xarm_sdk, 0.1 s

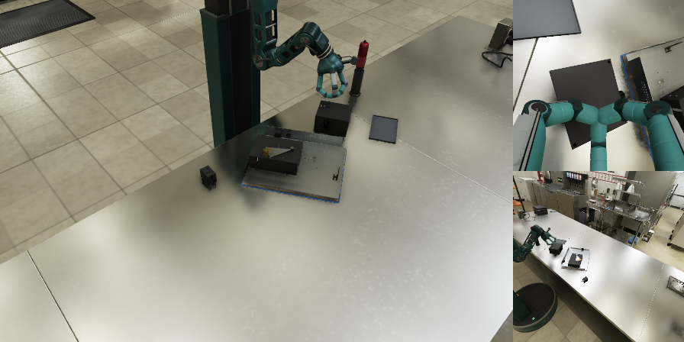R 430 21 114, 50 -22 -84, -23 -97 12, 0, tips 0 -8 135, 6 4 134, -6 4 134. Base. Camera 1154 -1002 932, -54 48 -69, 67 74 0
arm.set_servo_cartesian([430.0, 20.8, 114.3, 172.1, -32.0, -9.2])
arm.set_gripper_position(0)
arm.move_thumb(0.0, -7.8, 134.5)
arm.move_index(6.1, 3.5, 133.9)
arm.move_middle(-6.1, 3.5, 134.2)
base.move(0.0, 0.0, 0.0)

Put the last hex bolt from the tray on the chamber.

arm.set_servo_cartesian([425.3, 18.6, 107.6, 182.1, -24.4, -27.0])
arm.move_thumb(0.0, -5.9, 135.0)
arm.move_index(-0.9, 0.0, 129.4)
arm.move_middle(3.9, 1.0, 125.7)
